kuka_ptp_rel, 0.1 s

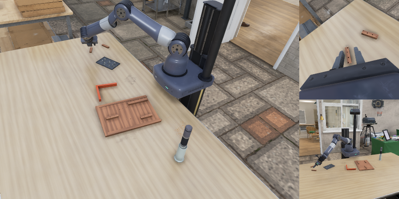R joints 51 74 47 -53 53 95, 370 -616 823, -33 -60 -73, -90 44 5, 33. Torso joints 500. Base. Camera 844 817 1641, -44 -59 -68, -84 54 8

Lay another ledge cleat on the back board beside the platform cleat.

PTP_REL {A1 0.19, A2 0.33, A3 -0.56, A4 -0.22, A5 -0.25, A6 0.58}
